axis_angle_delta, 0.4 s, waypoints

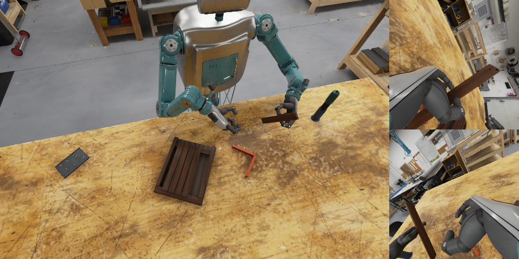R 522 -78 289, 1 93 -37, 94 -13 -30, 23, tips 16 20 106, 17 73 108, 7 44 74. L 556 98 252, 18 -98 12, -83 -8 55, 13, tips 17 -28 106, 18 -67 108, 7 -45 63. Base. Camera 924 -393 961, -52 16 -84, 33 94 -3

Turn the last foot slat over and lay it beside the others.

right position: 1.1 4.6 -3.2; rotation: 0.84 0.27 -0.46 13.6; gripper: 2.3; thumb: 0.0 0.0 0.0; index: 0.0 0.0 0.0; middle: 0.0 0.0 0.0
left position: -1.0 -7.8 0.7; rotation: -0.85 -0.42 -0.32 17.3; gripper: 0.0; thumb: 0.0 -0.6 -0.2; index: 0.1 0.5 -0.2; middle: 0.0 0.0 0.0
base: 0.0 0.0 0.0
